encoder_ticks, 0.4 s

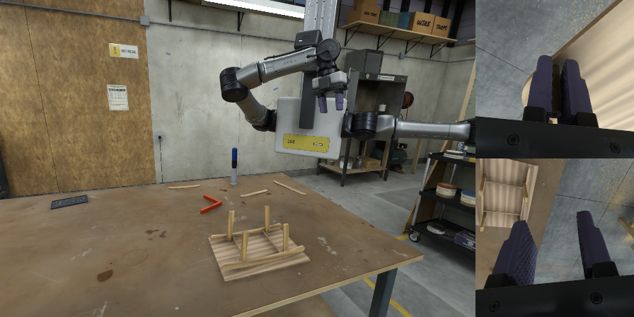R joints 112 4 -70 102 108 -95 120, 349 112 502, 10 21 -97, 27 94 23, 40. L joints 125 90 -109 76 85 -105 -31, 363 720 337, 0 0 -100, 28 96 0, 10. Torso joints 325. Base. Camera 1159 167 519, -87 -42 -25, -44 90 3
3320,2094,1251,3204,3274,967,3411,40,3469,3077,803,2915,3020,857,1692,10,325,0,0,2048

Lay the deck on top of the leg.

3294,2277,1344,3386,3250,1032,3449,40,3448,3088,843,3117,3071,830,1771,0,325,0,0,2048
